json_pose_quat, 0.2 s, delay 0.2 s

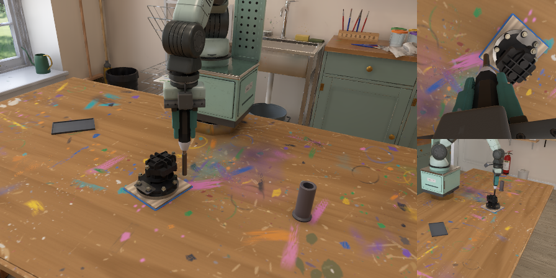R 425 110 181, 1 1 -100, 54 -84 0, 30. Camera 1057 463 545, -80 -37 -47, -43 90 3
{"arm": {"position": [0.425, 0.110, 0.181], "rotation": [0.003, -0.959, -0.283, -0.005], "gripper": 0.030}}

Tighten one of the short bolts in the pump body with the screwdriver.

{"arm": {"position": [0.444, 0.091, 0.171], "rotation": [0.000, -0.966, -0.259, -0.004], "gripper": 0.000}}
